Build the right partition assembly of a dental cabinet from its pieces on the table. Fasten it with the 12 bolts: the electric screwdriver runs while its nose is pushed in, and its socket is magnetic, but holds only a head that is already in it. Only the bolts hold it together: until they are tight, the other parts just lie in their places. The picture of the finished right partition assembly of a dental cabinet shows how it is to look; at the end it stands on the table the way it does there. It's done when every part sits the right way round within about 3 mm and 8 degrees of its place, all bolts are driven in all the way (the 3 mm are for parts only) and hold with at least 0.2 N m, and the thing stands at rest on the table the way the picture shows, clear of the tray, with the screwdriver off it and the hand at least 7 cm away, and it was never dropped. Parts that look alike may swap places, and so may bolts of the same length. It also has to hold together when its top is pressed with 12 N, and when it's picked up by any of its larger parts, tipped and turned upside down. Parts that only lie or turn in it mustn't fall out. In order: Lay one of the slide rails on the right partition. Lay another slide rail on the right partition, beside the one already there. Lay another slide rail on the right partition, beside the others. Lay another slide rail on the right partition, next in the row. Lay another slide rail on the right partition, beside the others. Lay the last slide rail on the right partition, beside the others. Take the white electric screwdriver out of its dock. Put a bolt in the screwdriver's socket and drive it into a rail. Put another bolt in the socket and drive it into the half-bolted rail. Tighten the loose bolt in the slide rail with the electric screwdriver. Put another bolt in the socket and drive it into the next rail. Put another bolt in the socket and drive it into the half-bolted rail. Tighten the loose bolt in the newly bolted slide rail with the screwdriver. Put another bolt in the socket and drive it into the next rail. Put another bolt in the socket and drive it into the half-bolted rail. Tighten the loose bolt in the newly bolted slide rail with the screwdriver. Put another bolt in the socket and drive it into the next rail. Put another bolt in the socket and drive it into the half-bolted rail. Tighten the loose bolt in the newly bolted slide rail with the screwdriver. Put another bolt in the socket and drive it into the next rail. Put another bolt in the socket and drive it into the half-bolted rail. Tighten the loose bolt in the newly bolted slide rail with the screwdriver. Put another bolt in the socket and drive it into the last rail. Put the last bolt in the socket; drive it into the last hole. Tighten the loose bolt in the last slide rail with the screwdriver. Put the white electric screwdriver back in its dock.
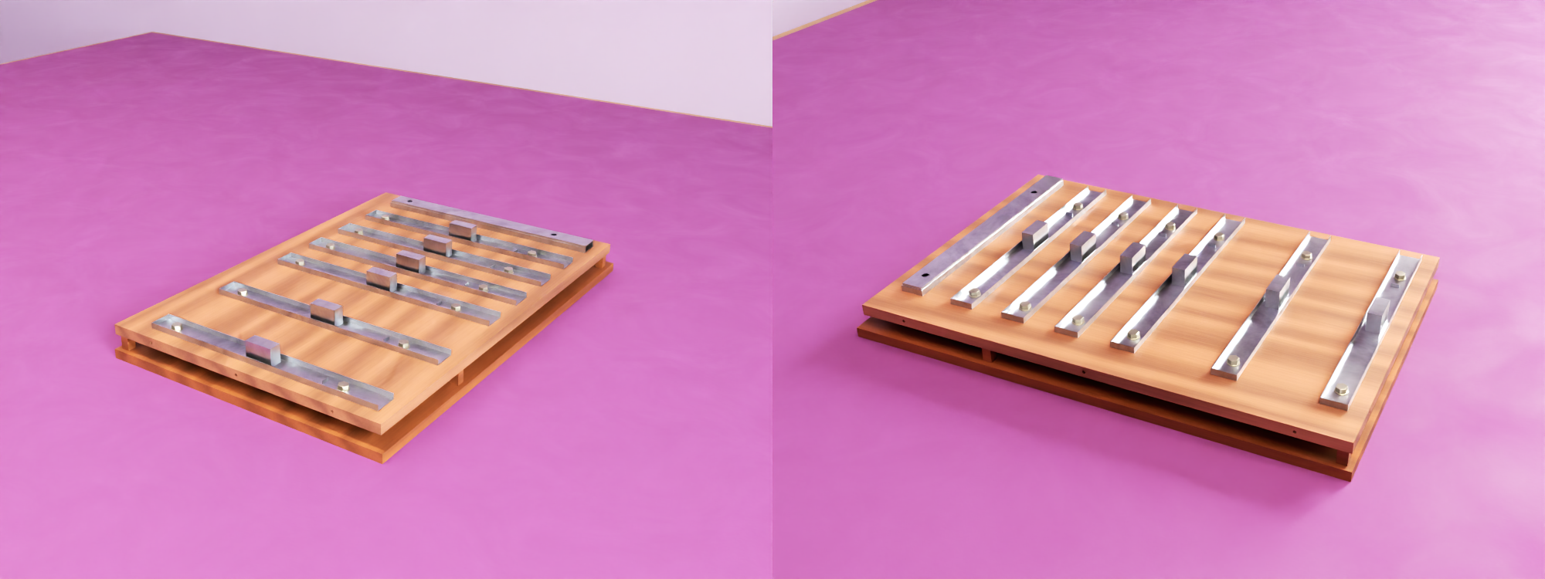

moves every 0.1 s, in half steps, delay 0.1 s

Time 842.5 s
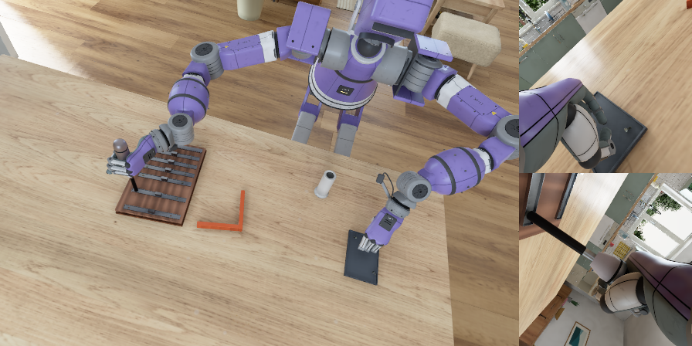C554 R425687384400506498502505400000t535564602i520538568m506537567r491533562e484674482 L611723353497600496559505581001t518465606i518441608m507456574r490460566e692648399

hold
Rr499508493
hold
hold
Rm499507492
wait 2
Rm500507492
Ri502508489
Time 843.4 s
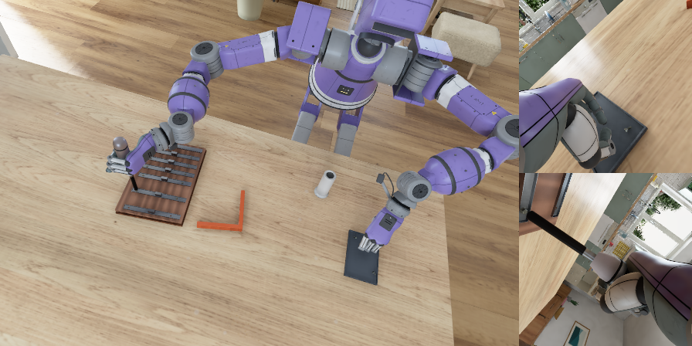C554 R425687384400506498502505400000t535564602i520538568m505537567r491533562e484674482 L611723353497600496559505581001t518465606i518441608m507456574r490460566e692648399

hold
hold
hold
hold
Ri501508489
Rr499509494
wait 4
Rr499508493
hold
R501498498m501507492
R504494499i500508489
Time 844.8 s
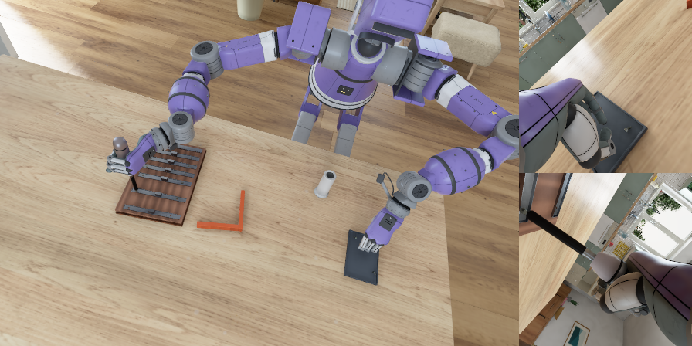C554 R425687384400506498502505400000t535564602i520538568m505537567r490534562e484674482 L611723353497600496559505581001t518465606i518441608m507456574r490460566e692648399

R511490499
R527478496498498499500m500507492
R542468488498494499500
R561468482501494498500
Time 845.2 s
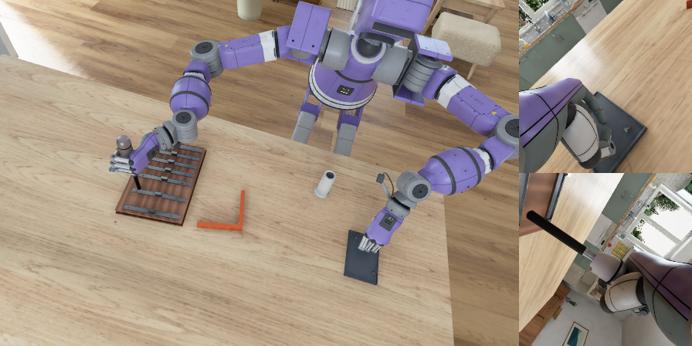C554 R430683382400505496504504400000t535564602i520538568m506537567r490534562e484673483 L610723353497600496559505581001t518465606i518441608m507456574r490460566e692648399

R576474479501494498500r500508493
R587490472501492498500
R589504473500492500500i501508489
R577516477500492500500e509516480
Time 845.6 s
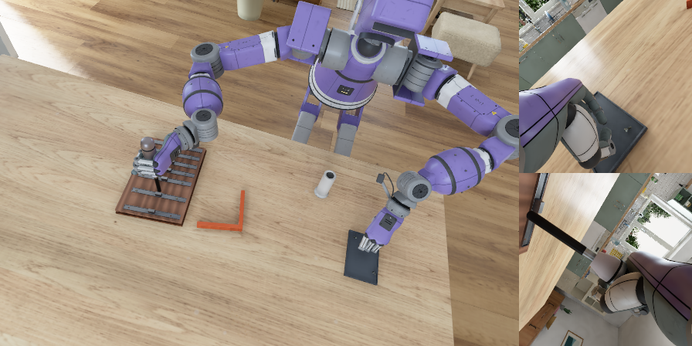C554 R448680377401506490510505401000t535564602i520538568m506537567r491534562e485676479 L611723353497600496559505581001t518465606i518441608m507456574r490460566e692648399

R561524482501494498500
R537520489501496498500
R521516494
R509506499
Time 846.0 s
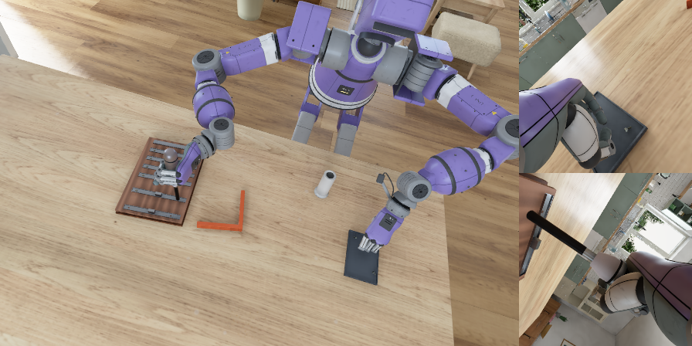C554 R457685374401506487513505401000t535564602i520538568m506537567r491534562e486678477 L611723353497600496559505581001t518465606i518441608m507456574r490460566e692648399

hold
hold
Rm499507492
Ri502508489r499508493
hold
hold
Rm500507492
hold
hold
Ri501508489
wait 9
Ri500508489
hold
hold
Rm501507492
hold
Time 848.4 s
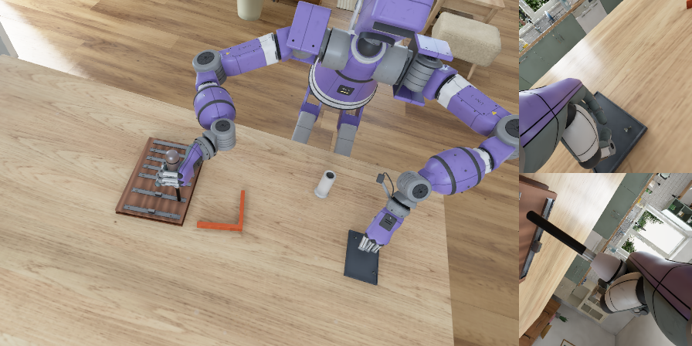C554 R457685374401506487513505401000t535564602i520538568m506537567r491533562e486679477 L611723353497600496559505581001t518465606i518441608m507456574r490460566e692648399

hold
Ri501508489m500507492r499508492
R499500504
R492502510
R487504515
R489508515
R492506510
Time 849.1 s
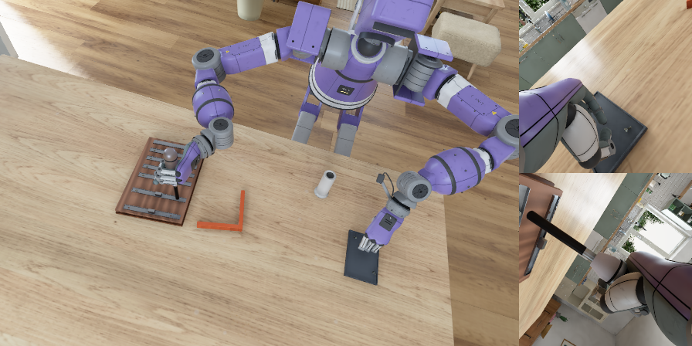C554 R455686377401506487513505401000t535564602i520538568m506537567r490533561e486678480 L610723353497600496559505581001t518465606i518441608m507456574r490460566e692648399

R496502505
Rr499508493
Ri502508489
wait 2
R500500500
Rm499507492
Ri501508489
R502502501
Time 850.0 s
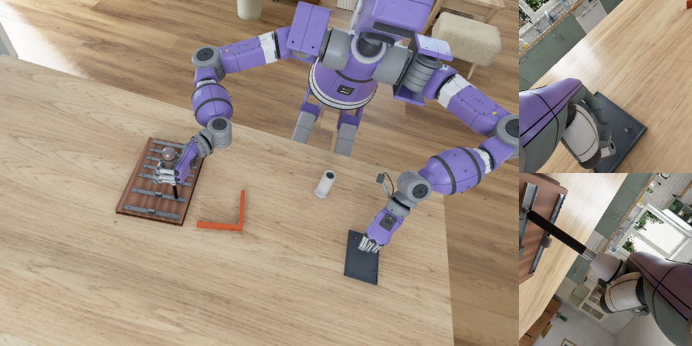C554 R455687377401506487513505401000t535564602i520538568m505537567r490533562e485678480 L611723353497600496559505581001t518465606i518441608m507456574r490460566e692648399

R502504501r500509493
R500504500
R501502498
R501502498
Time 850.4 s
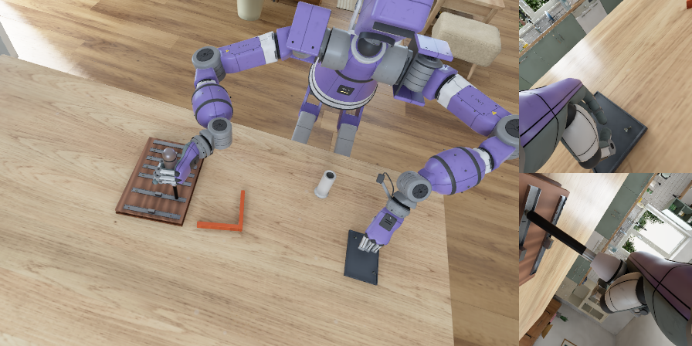C554 R455688377401506487513505401000t535564602i520538568m505537567r491533562e486678480 L611723353497600496559505581001t518465606i518441608m507456574r490460566e692648399

R500502500
R500500500i501508489m500507492
hold
hold
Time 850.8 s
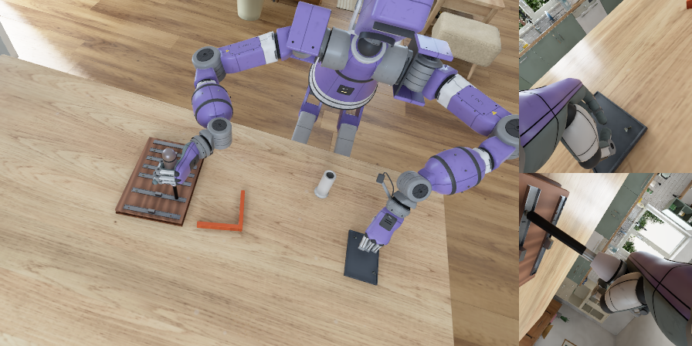C554 R455688377401506487513505401000t535564602i520538568m505537567r491533562e486678480 L611723353497600496559505581001t518465606i518441608m507456574r490460566e692648399

hold
hold
Rr499508493
hold
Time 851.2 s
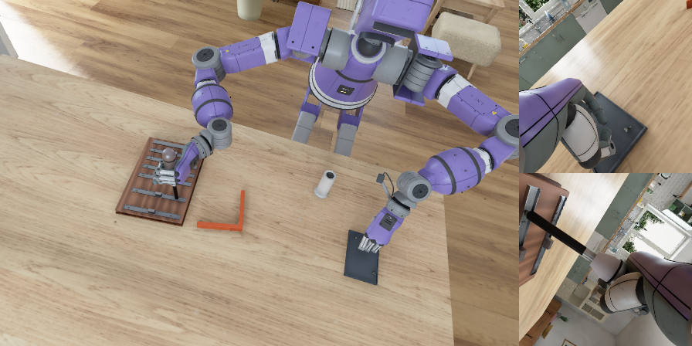C554 R455688377401506487513505401000t535564602i520538568m505537567r491533562e486678480 L611723353497600496559505581001t518465606i518441608m507456574r490460566e692648399

Rm501507493
R497502501
R497504503
R497506501
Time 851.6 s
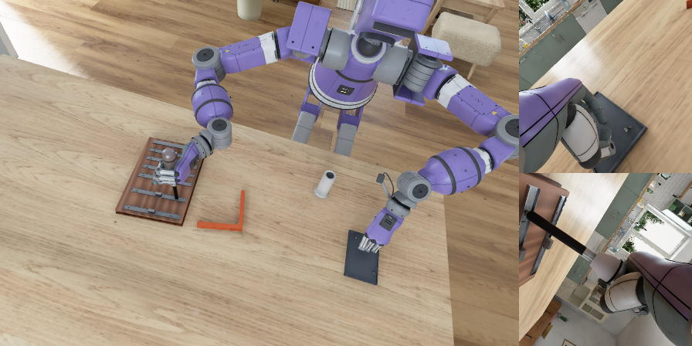C554 R454688377401506487513505401000t535564602i520538568m506537567r491533562e486678481 L611723353497600496559505581001t518465606i518441608m507456574r490460566e692648399

R498508499m500507492
R498508499
hold
R499506502
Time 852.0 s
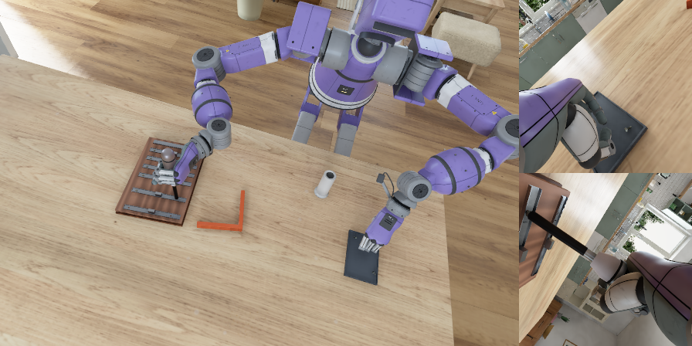C554 R454688377401507487513505401000t535564602i520538568m506537567r491533562e486678480 L611723353497600496559505581001t518465606i518441608m507456574r490460566e692648399

hold
R500506500
R500506500
Rm499507492
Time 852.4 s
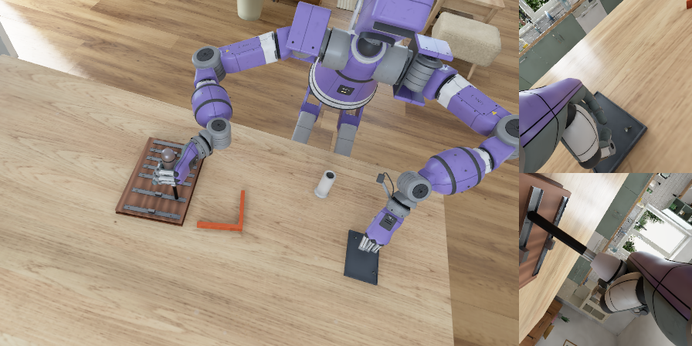C554 R454689377401507487513505401000t535564602i520538568m506537567r491533562e486678481 L611723353497600496559505581001t518465606i518441608m507456574r490460566e692648399

Ri500508489
hold
hold
Rm500507492
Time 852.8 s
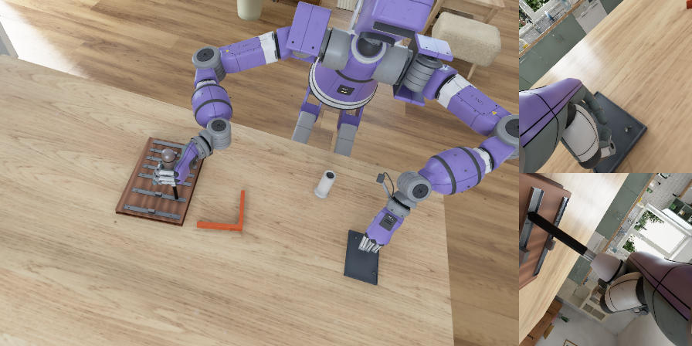C554 R454689377401507487513505401000t535564602i519538568m505537567r491533562e486678481 L611723353497600496559505581001t518465606i518441608m507456574r490460566e692648399

Ri501508489
R500506500
hold
hold
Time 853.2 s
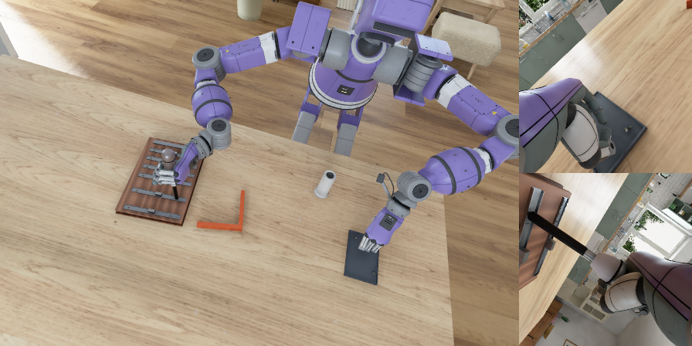C554 R454689378401507487513505401000t535564602i520538568m505537567r491533562e486678481 L611723353497600496559505581001t518465606i518441608m507456574r490460566e692648399

hold
Rm501507492
R499506502i502508489
hold
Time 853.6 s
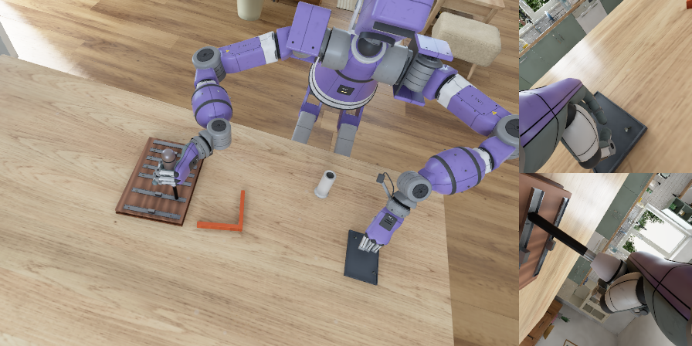C554 R454689378401507487513505401000t535564602i520538568m506537567r491533562e486678481 L611723353497600496559505581001t518465606i518441608m507456574r490460566e692648399

R500506500
hold
Rm500507492
hold
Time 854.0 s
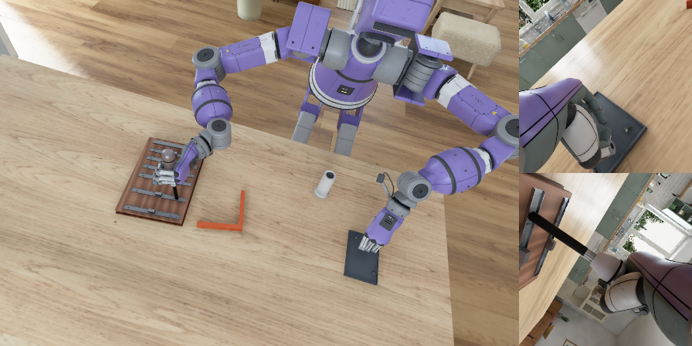C554 R454689378401507487513505401000t535564602i520538568m506537567r491533562e486678481 L611723353497600496559505581001t518465606i518441608m507456574r490460566e692648399

hold
hold
hold
hold
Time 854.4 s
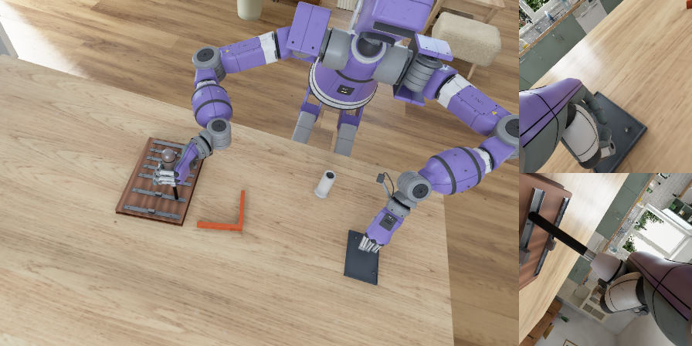C554 R454689378401507487513505401000t535564602i520538568m506537567r491533562e486678481 L611723353497600496559505581001t518465606i518441608m507456574r490460566e692648399

R500506500i501508489
hold
R500508500
Rm499507492
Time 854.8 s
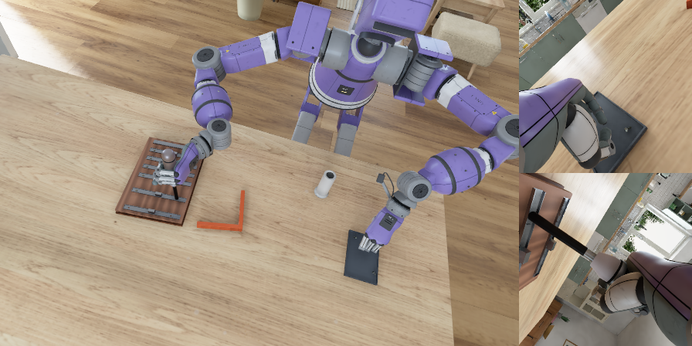C554 R454689378401507487513505401000t535564602i520538568m506537567r491533562e486678481 L611723353497600496559505581001t518465606i518441608m507456574r490460566e692648399

R498508499
hold
R500508500
Rm500507492
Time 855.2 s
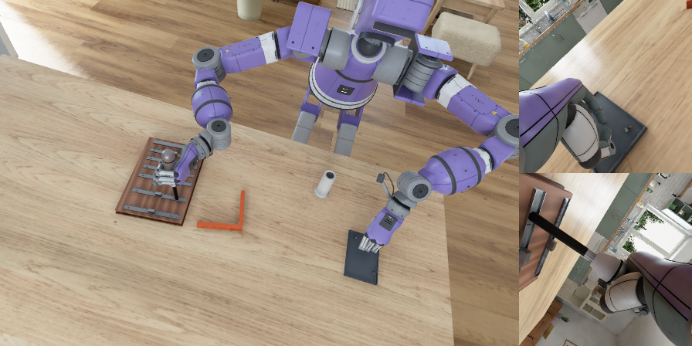C554 R454689377401507487513504401000t535564602i520538568m505537567r491533562e486678481 L611723353497600496559505581001t518465606i518441608m507456574r490460566e692648399

hold
hold
hold
hold
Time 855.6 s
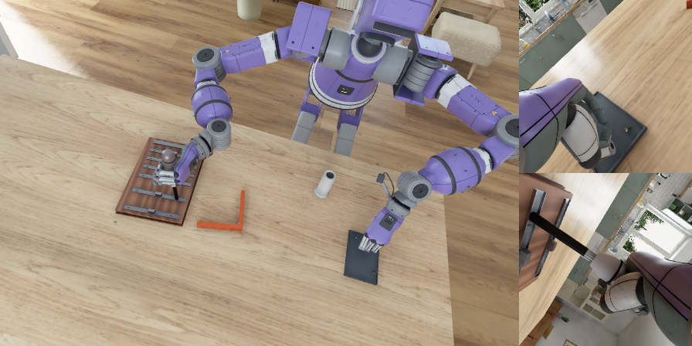C554 R454689378401507487513505401000t535564602i520538568m505537567r491533562e486678481 L611723353497600496559505581001t518465606i518441608m507456574r490460566e692648399

hold
hold
Rm501507492
hold
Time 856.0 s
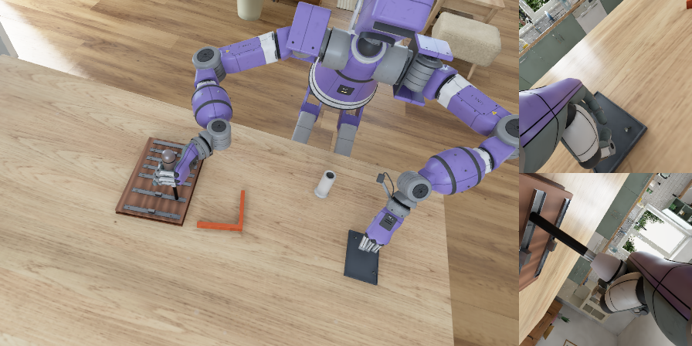C554 R454689377401507486514505401000t535564602i520538568m505537568r491534562e486678481 L611723353497600496559505581001t518465606i518441608m507456574r490460566e692648399

hold
R499508502
hold
R500510500
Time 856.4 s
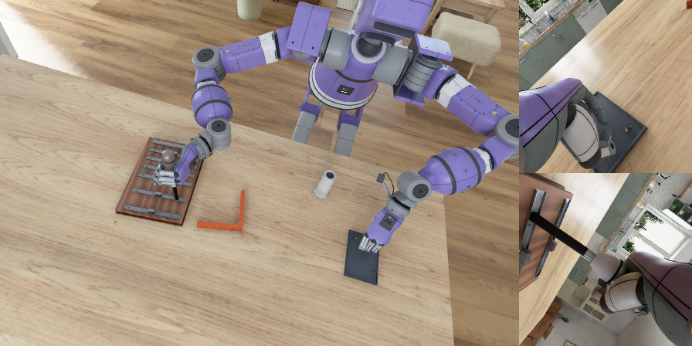C554 R454690378401507487513504401000t535564602i520538568m506537567r491533562e486678481 L611723353497600496559505581001t518465606i518441608m507456574r490460566e692648399

Rm500507491
R500508500501500503500
hold
Ri500508488
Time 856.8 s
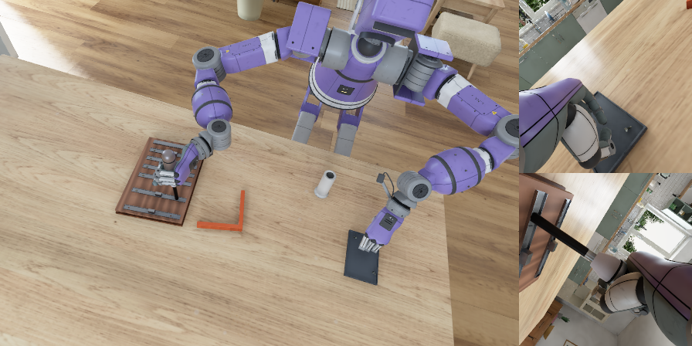C554 R454690378401507487513504401000t535564602i520538568m506537567r491533562e486679481 L611723353497600496559505581001t518465606i518441608m507456574r490460566e692648399

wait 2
Ri501508488
hold
R501506498501496503500
R501504498501494503500
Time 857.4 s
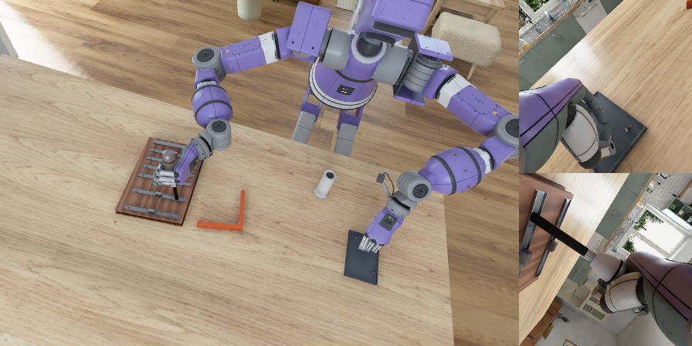C554 R454690377401507486514504401000t535564602i520538568m506537567r491533562e486678481 L611723353497600496559505581001t518465606i518441608m507456574r490460566e692648399

R501502496501494503500m499507492
R501502498499494502500
hold
R500502500m500507492
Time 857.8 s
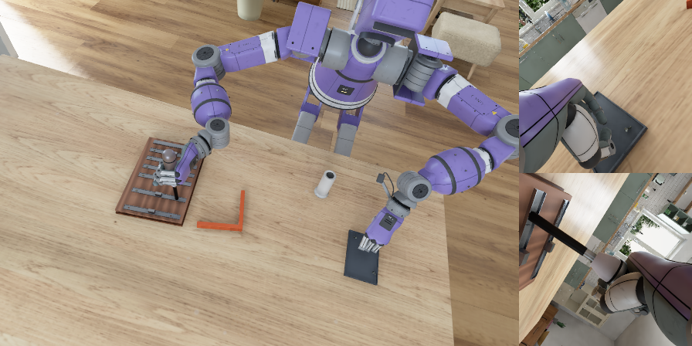C554 R455689377402506482518504402000t535564602i520538568m505537567r491533562e485678482 L611723353497600496559505581001t518465606i518441608m507456574r490460566e692648399

R501500498
R503496499i502508488
R502490501
R500484500
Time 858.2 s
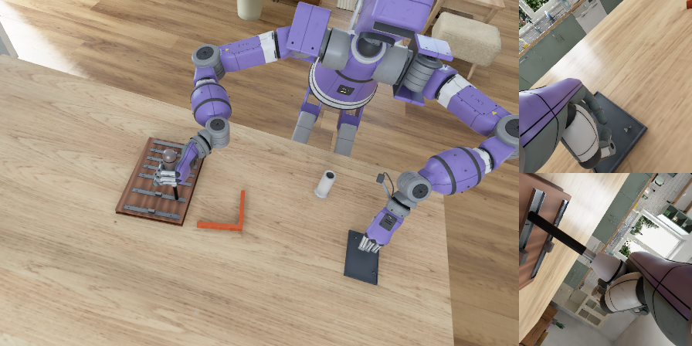C554 R455689377402506482518505402000t535564602i520538568m505537567r491533562e485677482 L610723353497600496559505581001t518465606i518441608m507456574r490460566e692648399

R501484498500500500500
Rm500507492
hold
Ri501508489
hold
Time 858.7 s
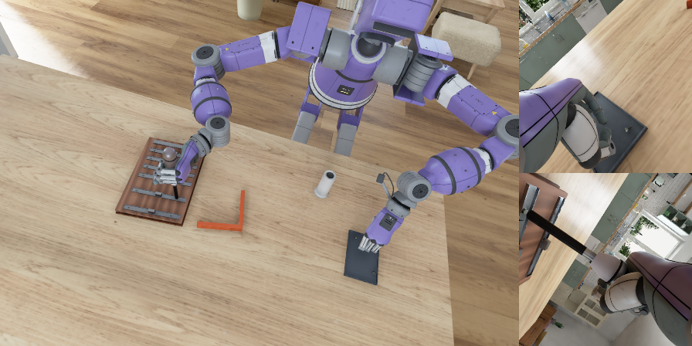C554 R455687376402505482518505402000t535564602i520538568m505537567r491533562e485677482 L611723353497600496559505581001t518465606i518441608m507456574r490460566e692648399

hold
R500498500
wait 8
Rm501507492
hold
hold
Ri500508489
hold
Rm500507492
hold
Ri501508489
hold
Rm499507493
hold
hold
hold
Rm500507492
hold
hold
hold
hold
hold
hold
hold
Ri502508489
hold
Rr500509494
hold
Ri501508489m501507492
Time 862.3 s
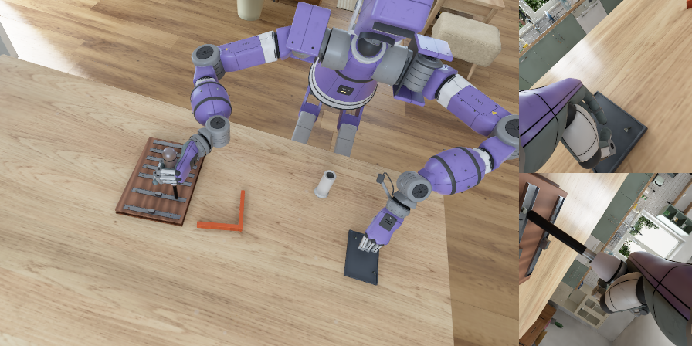C554 R455687376402505482518505402000t535564602i520538568m505537567r491534562e485677482 L611723353497600496559505581001t518465606i518441608m507456574r490460566e692648399

hold
Rr499508493
Rm500507492
L497502503503494499500
L493504508505486497500
L488506517508474496500
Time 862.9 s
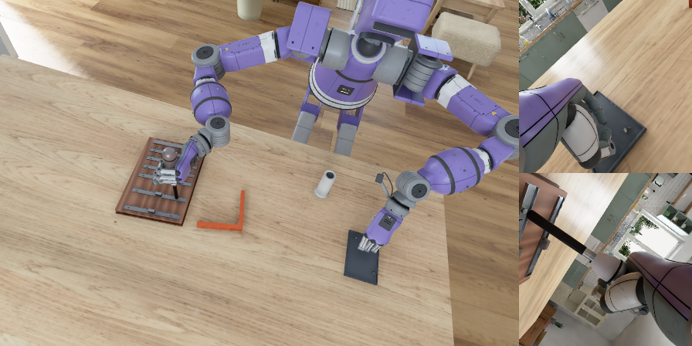C554 R455687376402505482518505402000t535564602i520538568m506537567r491534562e485677482 L610723354498600498555503584001t518465606i518441608m507456574r490460566e691648399

L486510523510464495500
L484512524511462493500
Rm499507492 L485512520510468495500
Rr499508492 L489510513508478496500
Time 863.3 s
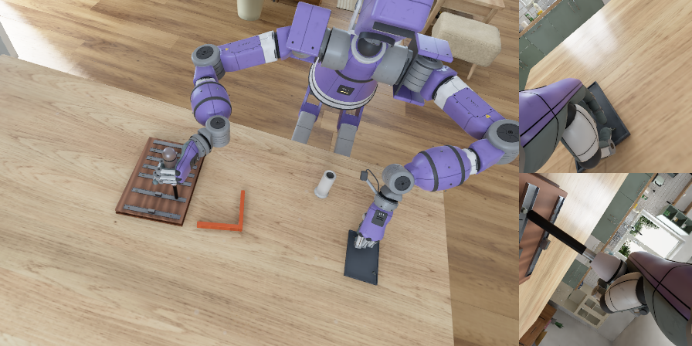C554 R455687376402505482518505402000t535564602i520538568m506537567r491534562e485677482 L607725359501600505532495595001t518465606i518441608m507456574r490460566e684650395

L496510505e484498492
L499506502
Ri500508489 L500502500500500500500
hold
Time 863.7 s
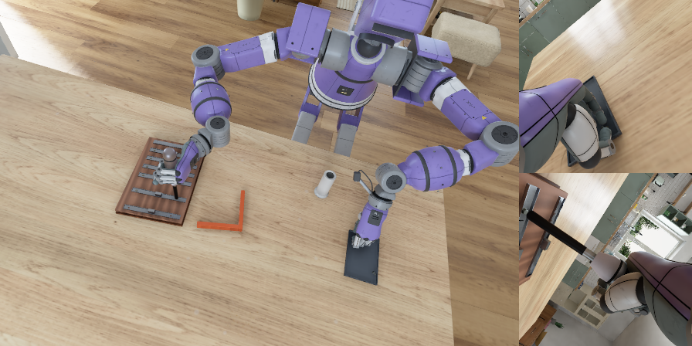C554 R455687376402505482518505402000t535564602i520538568m505537567r491533562e485677482 L606727359502600507527493596001t518465606i518441608m507456574r490460566e682650394

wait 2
Ri501508489
Rm500507491 L502502501
L502506501
L500508500
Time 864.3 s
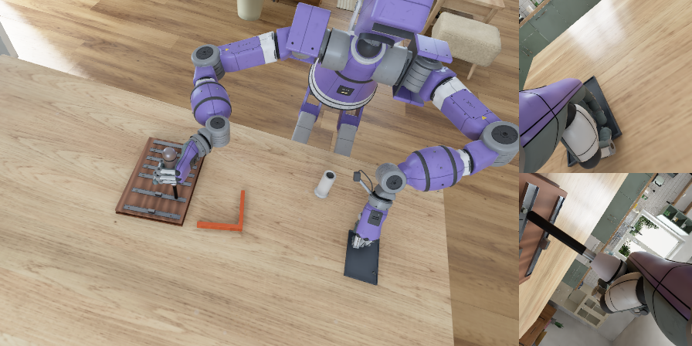C554 R455687376402505482518505402000t535564602i520538568m505537567r491533562e485677482 L606728359502600507527493596001t518465606i518441608m507456574r490460566e682650394

hold
L498504499
Rm501507492 L500504500
L500500500
hold
Ri502508489
Rm500507492
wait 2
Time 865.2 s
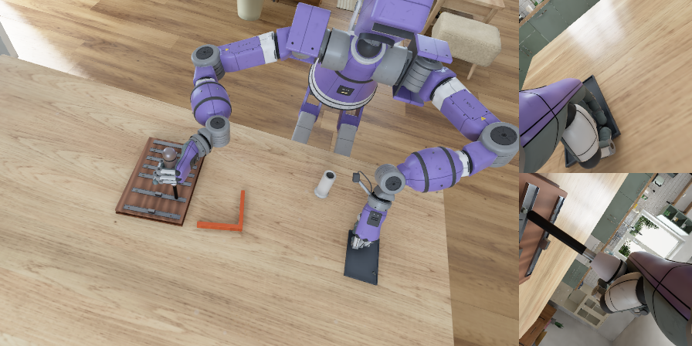C554 R455687376402505482518505402000t535564602i520538568m506537567r491533562e485677482 L606728359502600507527493596000t517464606i518441608m507456574r490460566e682650394

hold
Ri501508489 Lt499500501
Rr499509493
L499502502t499499501i500502500
Rm499507492 Lt500496500i501505500
hold
L502498501i501505500
Lt500497500i500504500
Lt500497500
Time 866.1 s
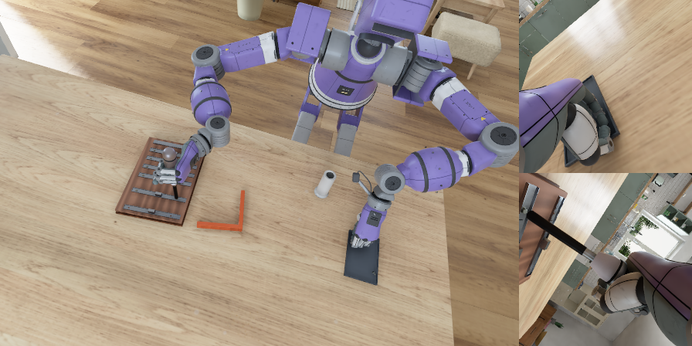C554 R455687376402505482518505402000t535564602i520538568m505537567r491533562e485677482 L606728359502600507527493596000t517461607i519447608m507456574r490460566e682650394

Rm500507492 L499496502t500500499i500501499
L500490500t501498497i501504497m500500499r500500498
L500484500t501497497i501505497m500500497r500500497
Ri500508489 L500488500t501495498i501505498
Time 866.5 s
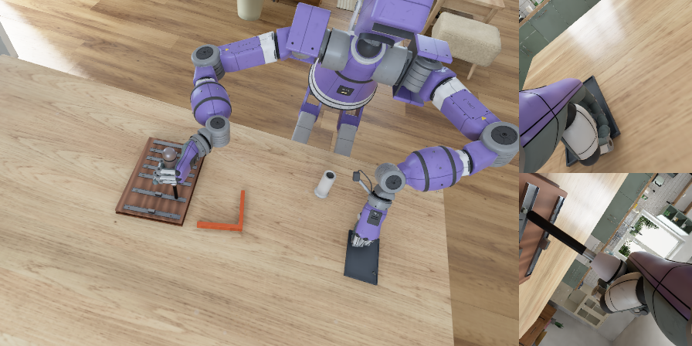C554 R455687376402505482518505402000t535564602i520538568m505537567r491533562e485677482 L606726359502600507527493596000t517460606i519448607m507456573r490460565e682649394

Li501504498m500500497r500500497
Lm500500497r500500497
Lm500500497
Lm500500497r500499497
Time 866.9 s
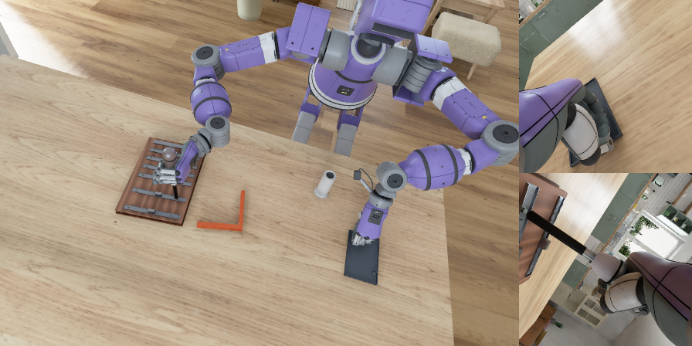C554 R455687376402505482518505402000t535564602i520538568m505537567r490534562e485677482 L606725359502600507527493596000t518460606i520449608m507456569r490460561e682649394

Lm500500497r500499497
Ri501508489 Lm500500497
Lm500500497r500499497
Lm500500497
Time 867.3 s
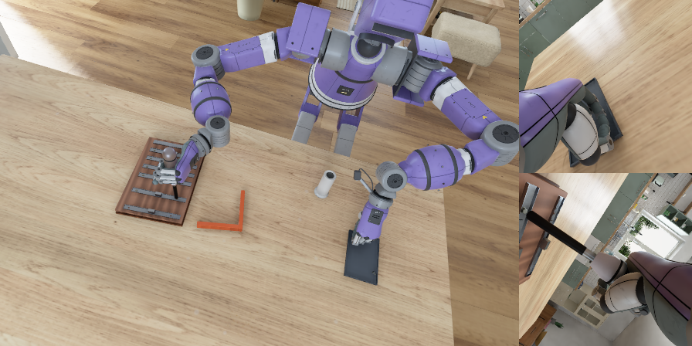C554 R455687376402505482518505402000t535564602i520538568m505537567r490534562e485677482 L606725359502600507527493596000t518460606i520449608m507456566r490459558e682649394

Rm501507492 Lm500499498r500499498
Lr500499499
Ri502508489r500508493 Lm500499499
Rm500507492
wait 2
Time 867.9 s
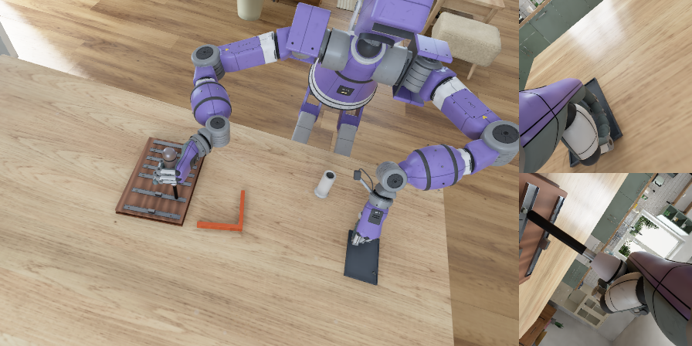C554 R455687376402505482518505402000t535564602i520538568m506537567r491533562e485677482 L606725359502600507527493596000t518460606i520449608m507455562r490457556e682649394

hold
L503496499
L506492496497500501500
Ri501508489 L513488492493500502500t500498498i500502498m500500502r500501502
Rr499508493 L519486487491500503500t500502500i499497500m500502507r500502506
L524486485489500503500t500505500i499493500m500501507r500502506
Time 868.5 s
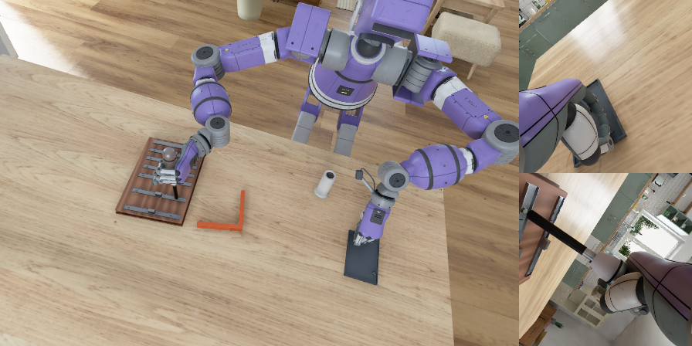C554 R455687376402505482518505402000t535564602i520538568m506537567r491533562e485677482 L608723357500600502528498596000t517460606i519448607m507456565r490458558e685649396

L524490485487500502500t500505501m500500506r500501506
Rm499507492 L517498487491500503500m500499504r500501506
Ri500508488 L511502491495500503500i499498500m499500505
L506502496
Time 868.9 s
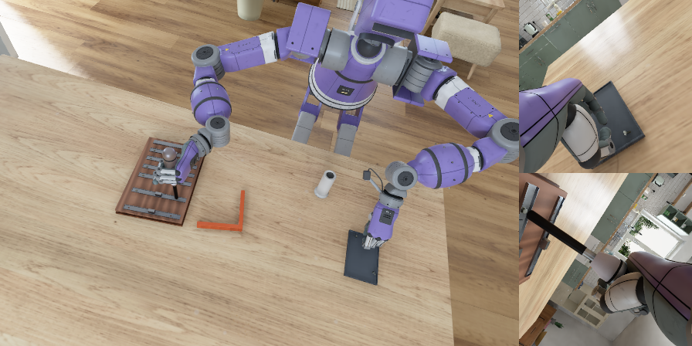C554 R455687376402505482518505402000t535564602i520538568m505537567r491533562e485677482 L612722355499600496528504596001t517465606i519442608m507456571r490460565e689650398

Lm500500502
Lm500500501
hold
hold
Ri501508489m500507492
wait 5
Rm501507492
Ri502508489
hold
hold
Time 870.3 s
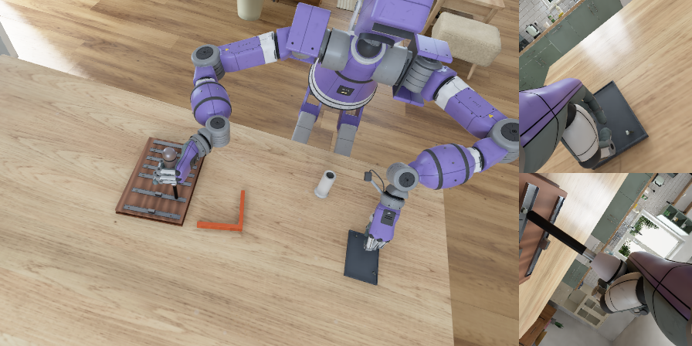C554 R455687376402505482518505402000t535564602i520538568m505537567r491533562e485677482 L612722354499600495528505596001t517465607i518441608m506457574r490460566e690650398

hold
hold
Ri501508489m500507492
hold
hold
Rm499507492r499508492
hold
hold
hold
hold
hold
Ri500508489
hold
Rr499508493
Rm500507493
Ri501508489
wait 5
Rm501507492 L496504505500508500500t500496500i501505500
L491508516500522500500e505496504
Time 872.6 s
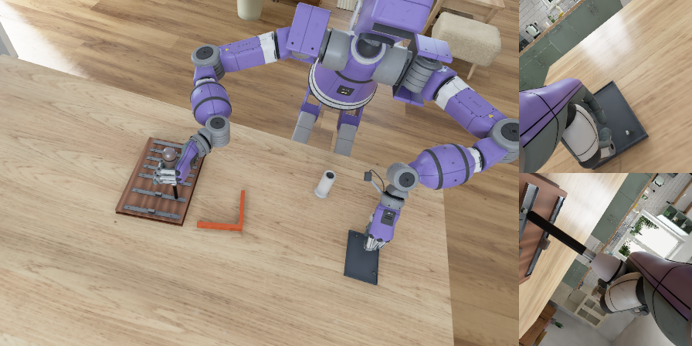C554 R455687376402505482518505402000t535564602i520538568m505537567r490533562e485677482 L612723355499600495530505595000t517464607i518441608m506457574r490460566e690650398

L486512525500532500500t500496500
Ri502508489r500509493 L482514528500536500500i500505500
Rm500507492 L486518523500530500500t500497500i500504500
L494514511499516502500t500497500
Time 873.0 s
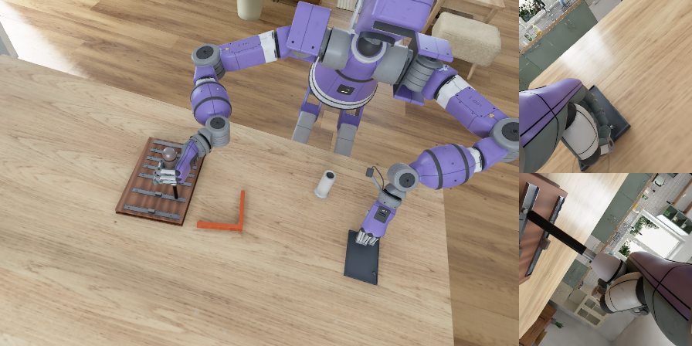C554 R455687376402505482518505402000t535564602i520538568m506537567r491533562e485677482 L609726360498600496551505586000t518461607i519447608m506457574r490460566e691650399

L499510502t500500499i500501499
Ri501508489 L501506498500500500500t501497498i501504498m500500499r500500498
L497502495t501495497i501506497m500500497r500500497
L494502492
